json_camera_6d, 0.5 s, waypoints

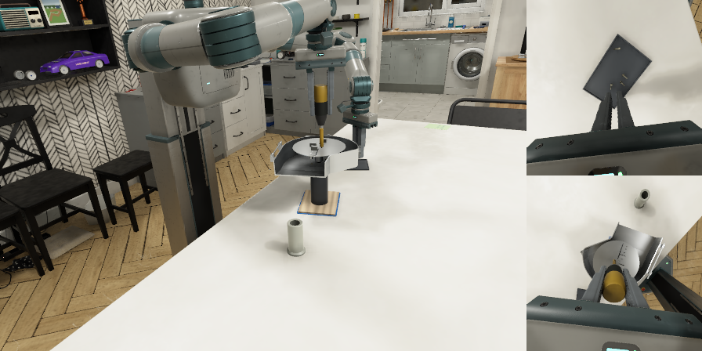R 162 -182 992, 9 90 42, -99 4 13, 36. L 368 -84 1373, 7 91 42, -55 -31 77, 11. Base. Camera 563, -8 -91 -42
{"right": {"position": [0.162, -0.182, 0.992], "rotation": [-0.099, 0.426, -0.899, -0.991, 0.037, 0.127], "gripper": 0.036}, "left": {"position": [0.368, -0.084, 1.373], "rotation": [-0.830, 0.288, -0.478, -0.553, -0.309, 0.774], "gripper": 0.011}, "base": [0.000, 0.000, 0.000]}

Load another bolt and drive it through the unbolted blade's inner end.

{"right": {"position": [0.162, -0.178, 0.994], "rotation": [-0.098, 0.431, -0.897, -0.992, 0.031, 0.124], "gripper": 0.026}, "left": {"position": [0.368, -0.084, 1.373], "rotation": [-0.830, 0.287, -0.478, -0.553, -0.309, 0.774], "gripper": 0.011}, "base": [0.000, 0.000, 0.000]}
